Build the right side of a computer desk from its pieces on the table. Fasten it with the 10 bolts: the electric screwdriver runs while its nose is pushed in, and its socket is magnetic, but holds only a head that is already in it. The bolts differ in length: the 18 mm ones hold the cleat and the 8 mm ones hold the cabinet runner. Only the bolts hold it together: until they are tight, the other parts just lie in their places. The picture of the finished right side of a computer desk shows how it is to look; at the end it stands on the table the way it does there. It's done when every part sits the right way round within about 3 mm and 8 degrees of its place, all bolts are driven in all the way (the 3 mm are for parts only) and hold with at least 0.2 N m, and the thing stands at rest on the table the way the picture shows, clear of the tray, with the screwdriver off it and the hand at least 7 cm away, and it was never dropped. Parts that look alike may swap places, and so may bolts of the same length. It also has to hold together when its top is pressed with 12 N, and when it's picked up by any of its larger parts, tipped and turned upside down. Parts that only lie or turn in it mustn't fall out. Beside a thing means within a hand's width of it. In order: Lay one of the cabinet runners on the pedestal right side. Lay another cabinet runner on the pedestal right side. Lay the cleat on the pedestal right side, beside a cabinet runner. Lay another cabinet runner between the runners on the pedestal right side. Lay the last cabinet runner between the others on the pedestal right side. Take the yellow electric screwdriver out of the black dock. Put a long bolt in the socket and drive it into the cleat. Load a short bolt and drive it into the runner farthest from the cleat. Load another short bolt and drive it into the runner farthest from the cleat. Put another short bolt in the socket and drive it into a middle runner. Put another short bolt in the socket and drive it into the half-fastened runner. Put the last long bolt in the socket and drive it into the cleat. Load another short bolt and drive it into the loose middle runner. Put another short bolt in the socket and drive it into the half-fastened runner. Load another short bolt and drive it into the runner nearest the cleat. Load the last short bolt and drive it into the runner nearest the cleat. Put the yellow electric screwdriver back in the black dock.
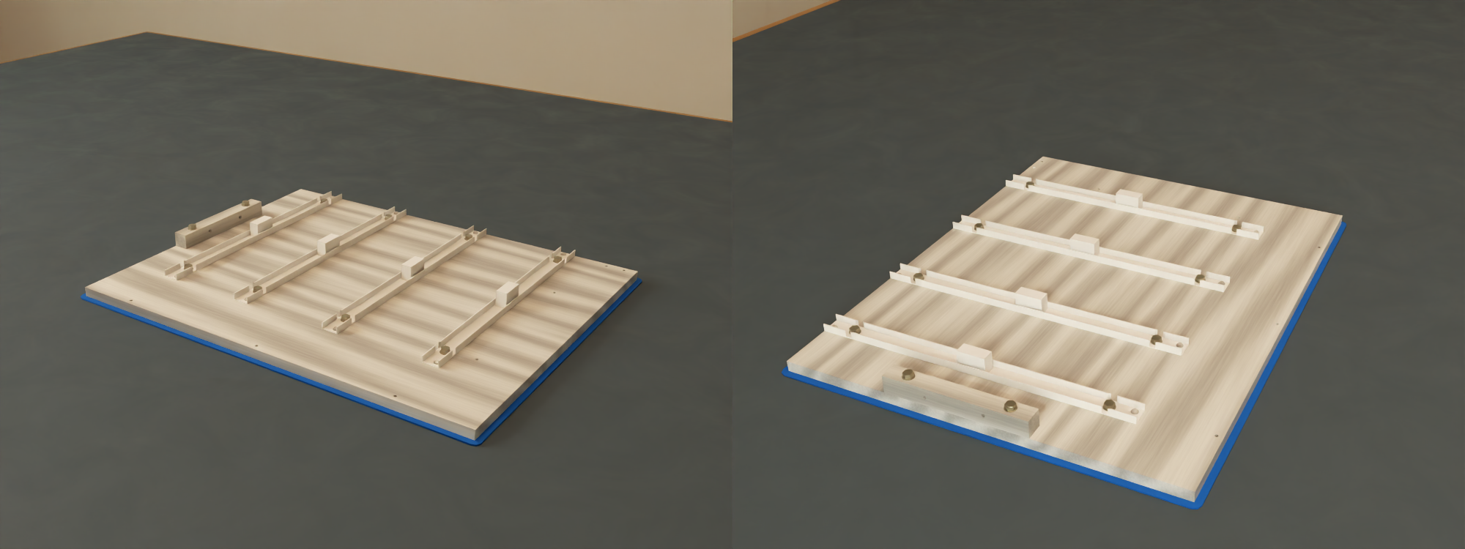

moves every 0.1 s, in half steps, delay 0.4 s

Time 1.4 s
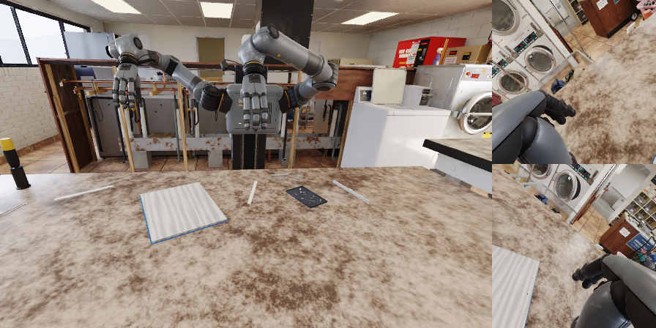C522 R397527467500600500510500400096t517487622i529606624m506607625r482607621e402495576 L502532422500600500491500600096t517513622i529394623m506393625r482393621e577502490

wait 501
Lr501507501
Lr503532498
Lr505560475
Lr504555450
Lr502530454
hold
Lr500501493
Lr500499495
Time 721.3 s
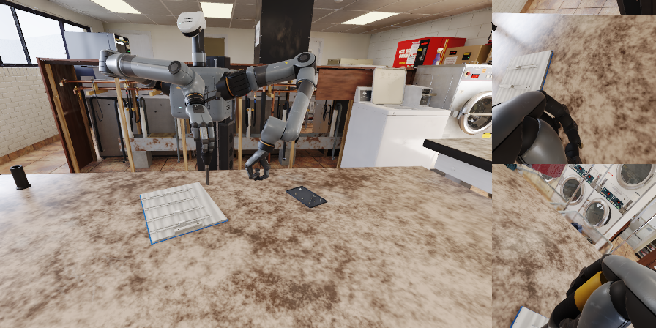C522 R468556432503600496533495406027t517527623i526570625m506570624r486542556e375495486 L515599456527595485594471482000t517462607i524450609m506456570r487459562e562493513

R505478531i500484495m499482492 L453498491550466516500
R508478530i500484495m499482492 L457496488550468516500t501499500
R508480529i500484496m499482493 L463498489551468514500
R507482528i500484495m499482493 L465498490553468510500
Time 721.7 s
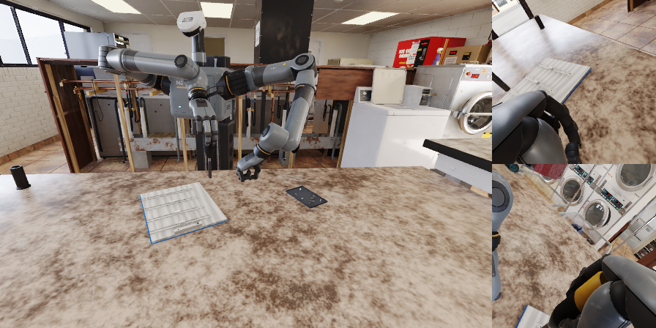C522 R470551439503600496533495406027t517527623i526570625m506570624r486542556e375491487 L502598455508595529599491505000t517462607i524450609m506456570r487459562e557496496

R505486527i500484495m499482493 L466496492553468510500
R504492529i500483495m499482493 L463498493552468507500e484540474
R503500526i500484496m499482493 L462500495553466506500
R505508518i500484496m499482493 L464500496553466506500
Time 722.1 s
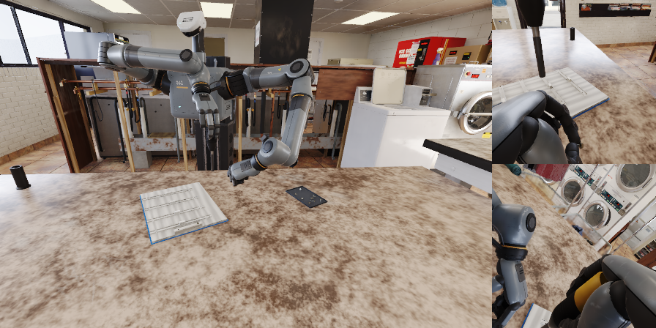C522 R472547445503600496533495406027t517527623i526570624m506570624r486542556e375488488 L492596453487576564596494527000t517461607i524450609m506456570r487459562e551502484

R504514511i500484496m499482493 L469502496552466503500
R502516510i500483496m499482493 L468502498551466500500
R498516508i500483495m499482492 L469502500549464499500
R499512506i500483495m499482493 L470500501547464499500
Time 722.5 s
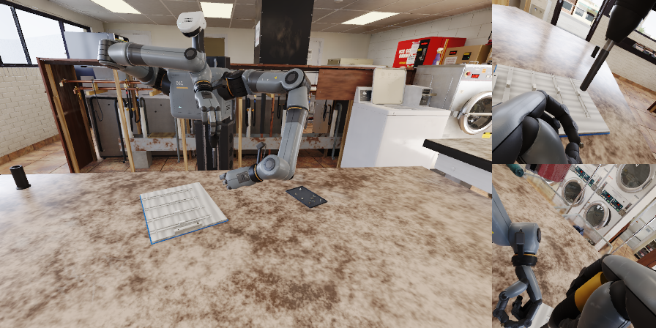C522 R472548450503600496533495406027t517527623i526570624m506570624r486542556e375487488 L484595452464544583587484546000t518461607i524450609m506456570r487459562e547511479

R502508505i500483495m499482493 L473500500543468499500
Ri500484495m499482493 L479500501530478497500
R501500503i500484495m499482492 L486502502520486496500
Ri500484495m499482492
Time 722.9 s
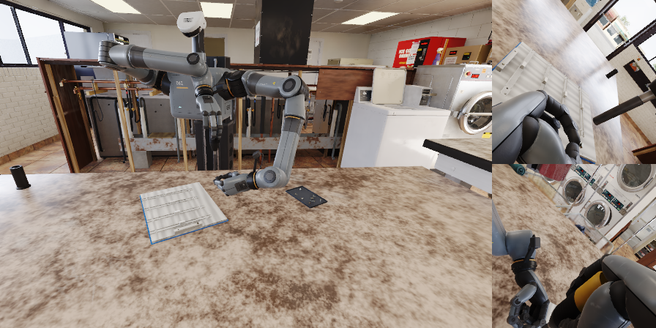C522 R473552451502600496533495406027t517527623i526570625m506570624r486542556e376488488 L476594451442511581573464558000t518461607i524450609m506456570r487459562e546515478

Ri500484496m499482493
Ri500484495m499482493
R500498500i500484495m499482493
Ri500483496m499482493
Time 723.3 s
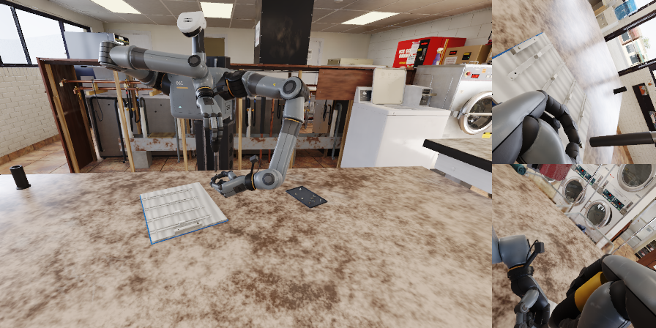C522 R473553452502600496533495406027t517527623i526570624m506570624r486542556e376489488 L473594451433499574566453559000t518461607i524450609m506456570r487459562e546516478

Ri500484496m499482493
Ri500484496m499482493
Ri500483495m499482493
Ri500483495m499482493
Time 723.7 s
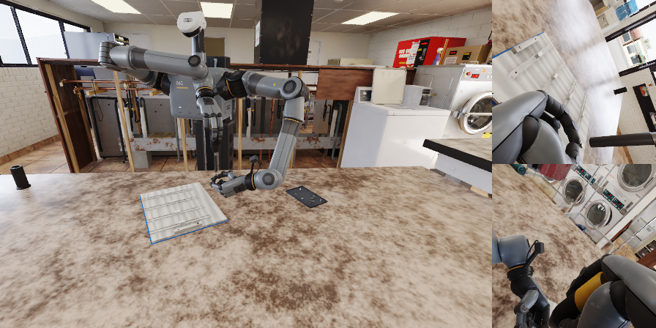C522 R473553452502600496533495406027t517527623i526570624m506570624r486542556e376489487 L473594451433500574565453559000t518461607i524450609m506456570r487459562e546516479

Ri500483495m499482493
Ri500483495m499482493
Ri500483495m499482493
Ri500483495m499482493
Ri500483495m499482492
Ri500483495m499482493
Ri500483495m499482493
Ri500483495m499482493
Ri500483495m499482493
Ri500483495m499482493
Ri500483495m499482493
Ri500483495m499482493
Ri500483495m499482493
Ri500483495m499482493
Ri500483495m499482493
Ri500483495m499482493
Ri500483495m499482493
Ri500483495m499482493
Ri500483495m499482493
Ri500483495m499482493
Ri500483495m499482493
Ri500483495m499482493
Ri500483495m499482493 L499498502500502500500
Ri500483495m499482493 L500498500500508500500
Ri500483495m499482493 L498498499500510500500t500498499
Ri500483495m499482493 L498500499500506500500
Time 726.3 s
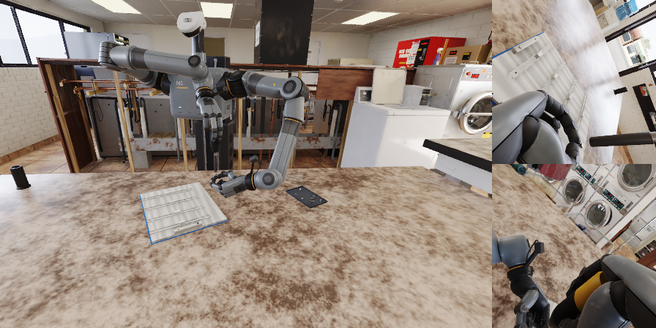C522 R473553452502600496533495406027t517527623i526570625m506570624r486542556e376489487 L473594451433500574566453559000t518461607i524450609m506456570r487459562e546516479

Ri500483495m499482493
Ri500483495m499482493
Ri500483495m499482493
Rt504533487i500483495m499482493
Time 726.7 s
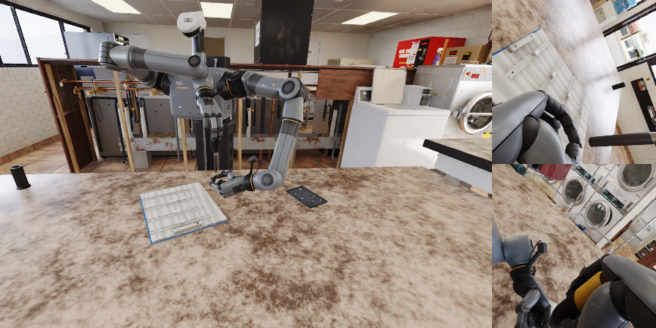C522 R473553452502600496533495406027t517527623i526570625m506570624r486542556e376489487 L473594451437500578568453555000t517461607i524450609m506456570r487459562e545516477

Ri500483495m499482493
Ri500483495m499482493
Ri500483495m499482493
Ri500484495m499482492
Ri500484495m499482493
Ri500484495m499482493
Ri500484495m499483493
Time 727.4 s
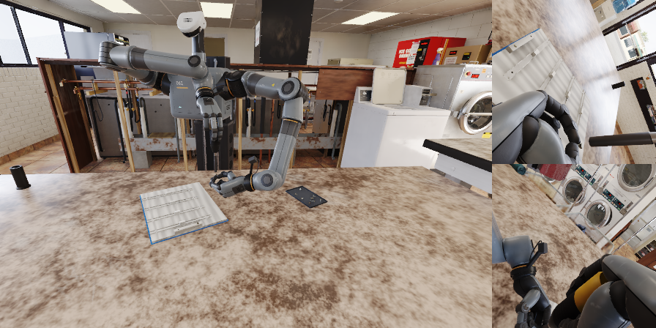C522 R473553452502600496533495406027t517527623i526570625m506570624r486542556e376489487 L473594451437500578569453555000t517461607i524450609m506456570r487459562e545516477

Ri500484495m499483493
Ri500484495m499483493 Li500501500
Ri500484495m499482493
Ri500484495m499482493
